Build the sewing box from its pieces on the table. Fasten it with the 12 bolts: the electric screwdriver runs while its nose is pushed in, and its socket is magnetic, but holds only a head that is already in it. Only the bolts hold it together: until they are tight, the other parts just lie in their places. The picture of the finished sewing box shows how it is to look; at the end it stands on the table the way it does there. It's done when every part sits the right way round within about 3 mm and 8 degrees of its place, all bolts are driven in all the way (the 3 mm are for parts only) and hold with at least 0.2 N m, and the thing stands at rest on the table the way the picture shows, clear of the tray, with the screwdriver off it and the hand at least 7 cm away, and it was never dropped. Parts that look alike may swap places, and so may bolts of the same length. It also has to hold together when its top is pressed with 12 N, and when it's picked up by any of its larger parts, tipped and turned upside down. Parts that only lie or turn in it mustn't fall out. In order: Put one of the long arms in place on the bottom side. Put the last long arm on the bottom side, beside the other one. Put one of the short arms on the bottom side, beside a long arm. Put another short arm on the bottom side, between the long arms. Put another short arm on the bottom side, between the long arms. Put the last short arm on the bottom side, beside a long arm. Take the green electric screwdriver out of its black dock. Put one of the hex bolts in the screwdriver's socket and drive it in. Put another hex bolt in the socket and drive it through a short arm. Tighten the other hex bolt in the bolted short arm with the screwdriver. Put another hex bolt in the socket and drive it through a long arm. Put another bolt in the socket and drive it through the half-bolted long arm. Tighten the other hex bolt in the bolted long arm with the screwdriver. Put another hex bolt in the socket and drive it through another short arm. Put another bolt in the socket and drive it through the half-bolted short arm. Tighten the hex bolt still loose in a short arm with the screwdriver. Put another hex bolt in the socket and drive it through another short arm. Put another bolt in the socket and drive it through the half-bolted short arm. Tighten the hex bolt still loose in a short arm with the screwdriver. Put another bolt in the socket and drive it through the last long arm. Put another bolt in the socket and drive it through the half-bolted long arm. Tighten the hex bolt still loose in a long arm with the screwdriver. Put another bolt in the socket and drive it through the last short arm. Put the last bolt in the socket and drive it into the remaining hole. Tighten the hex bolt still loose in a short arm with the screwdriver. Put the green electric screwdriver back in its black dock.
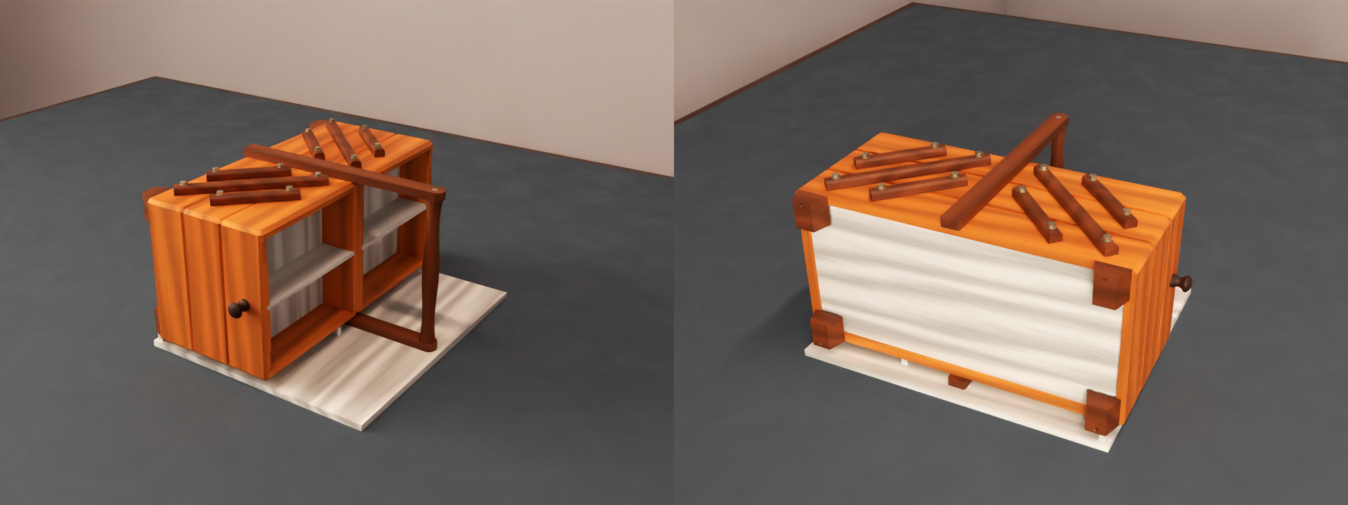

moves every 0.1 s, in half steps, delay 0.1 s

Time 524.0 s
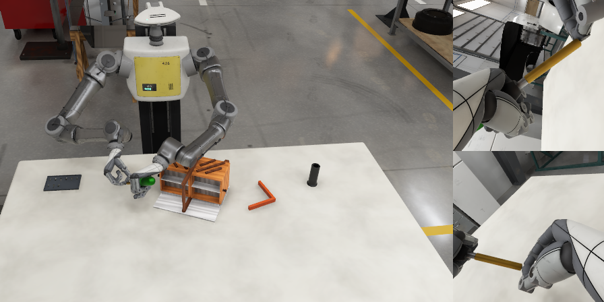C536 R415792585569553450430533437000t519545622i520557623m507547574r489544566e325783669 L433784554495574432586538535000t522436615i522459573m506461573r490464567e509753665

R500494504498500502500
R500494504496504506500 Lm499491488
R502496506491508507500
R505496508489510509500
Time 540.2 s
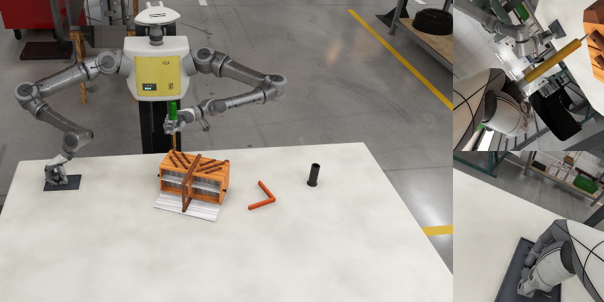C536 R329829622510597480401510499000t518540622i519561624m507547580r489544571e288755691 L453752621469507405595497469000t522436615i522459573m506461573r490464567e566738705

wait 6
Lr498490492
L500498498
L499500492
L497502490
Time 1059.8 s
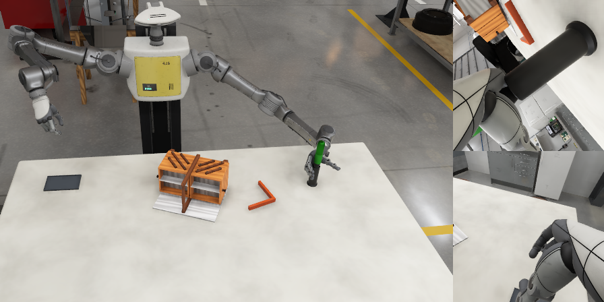C536 R344758624540591514506512401024t515523622i517579623m507547580r489544571e280702723 L623796621530511405595491530104t509510633i525388635m507388635r489387631e568780737

L497498508
L492496524
L487492543
L484490557
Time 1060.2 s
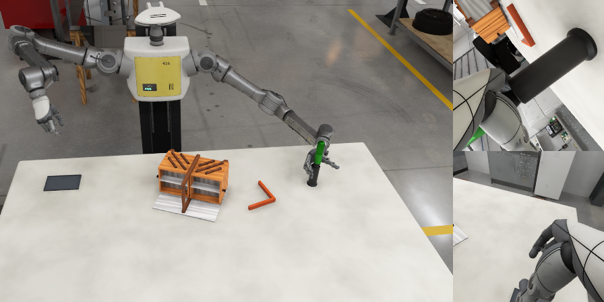C536 R344758624540591514507512401024t515523622i517579623m507547580r489544571e280702723 L621795626531511405595491530104t509510633i525388635m507388635r489387631e569781745

L482490565
L480490567
L479488569
L477480569
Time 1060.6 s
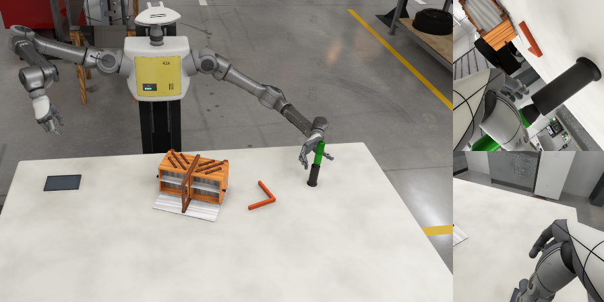C536 R344758624540591514507512401024t515523622i517579623m507547580r489544571e280702723 L616793642531511405595491530104t509510633i525388635m507388635r489387631e570783763

L477468569
L480468555
L488480535
L495490516
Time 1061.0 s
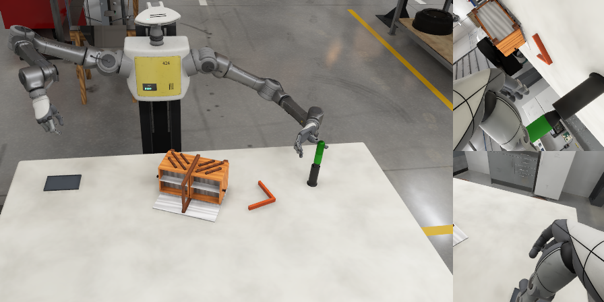C536 R344758624540591514506512401024t515523622i517579623m507547580r489544571e280702723 L613788652531511405595491530104t509510633i525388635m507388635r489387631e569781777

hold
hold
L498498502
hold
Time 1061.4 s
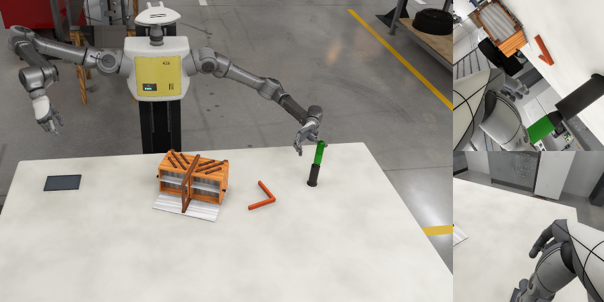C536 R344758624540591514507512401024t515523622i517579623m507547580r489544571e280702723 L613788652530511405595492529104t509510633i525388635m507388635r489387631e569781778

hold
hold
hold
hold
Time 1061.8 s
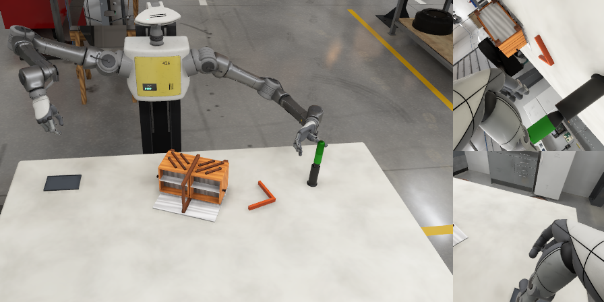C536 R344758624540591514506512401024t515523622i517579623m507547580r489544571e280702723 L613788652530511405595492529104t509510633i525388635m507388635r489387631e569781778

hold
hold
hold
hold
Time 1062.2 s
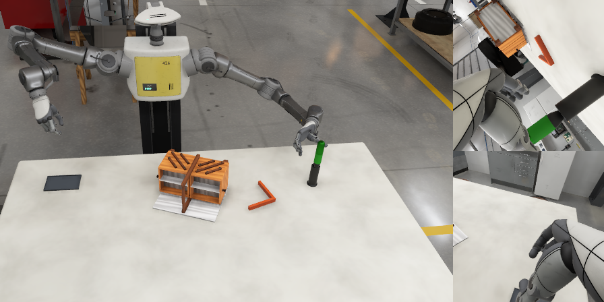C536 R344758624540591514506512401024t515523622i517579623m507547580r489544571e280702723 L613788652530511405595492529104t509510633i525388635m507388635r489387631e569781778

done
